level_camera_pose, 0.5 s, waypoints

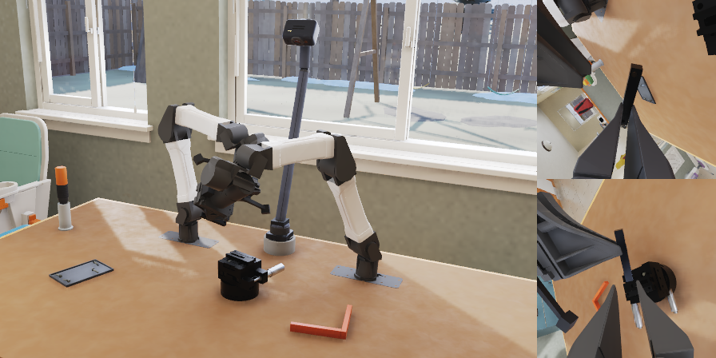R -113 500 1471, -8 66 -75, -55 60 58, 24. L -137 516 1411, -65 54 54, -9 65 -76, 10. Camera 728, 1 28 96, 100 -2 0
R472625618492566425445560558024 L466629603435554554491565424010

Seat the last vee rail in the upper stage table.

R472625618492565425445560558024 L466629603435554554491565424000
